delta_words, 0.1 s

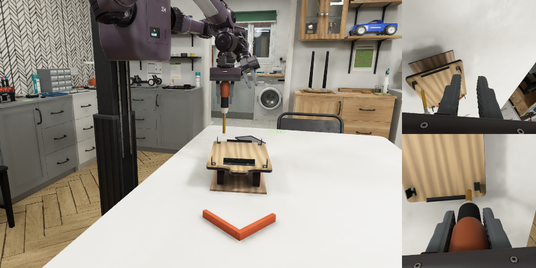R 89 145 1075, 0 100 -1, -99 0 13, 35. L 229 102 1301, 22 80 -56, 88 -41 -23, 20. Base. Camera 395, 0 25 97, 100 -1 0

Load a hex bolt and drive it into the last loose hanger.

R up 1 close 34 L right 12 down 9 away 11 tipaway 1 ccw 7 tipleft 6 B500500500
